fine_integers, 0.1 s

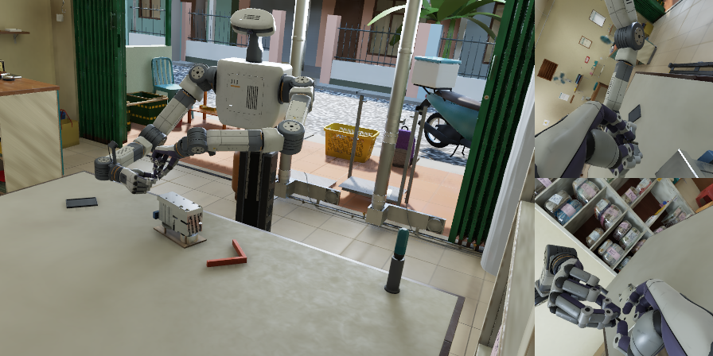R 540 -149 177, -53 85 -9, 85 53 0, 3, tips 18 34 107, 19 61 107, 7 44 67, -10 42 59, -21 40 54. L 539 -145 200, 22 -39 -89, 50 83 -24, 3, tips 15 -38 124, 23 -56 125, 6 -56 125, -10 -40 66, -21 -39 60. Base. Camera 1908 695 778, -90 -29 -34, -33 94 9
54016,-14910,17719,-8372,-15006,-7604,338,1752,3382,10670,1850,6053,10741,671,4386,6733,-1008,4195,5938,-2144,4041,5386,53913,-14550,20034,6769,26999,-4840,289,1529,-3796,12431,2339,-5582,12525,640,-5589,12542,-995,-4012,6610,-2109,-3945,5987,0,0,0

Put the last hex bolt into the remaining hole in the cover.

54016,-14912,17719,-8373,-15005,-7604,701,1757,3153,10705,1804,6272,10745,671,4393,7286,-1010,4203,6021,-2080,3857,5601,53913,-14551,20037,6769,26999,-4839,242,1526,-3821,12425,2340,-5573,12524,642,-5596,12541,-995,-4015,6623,-2098,-3945,5999,-3,-22,3
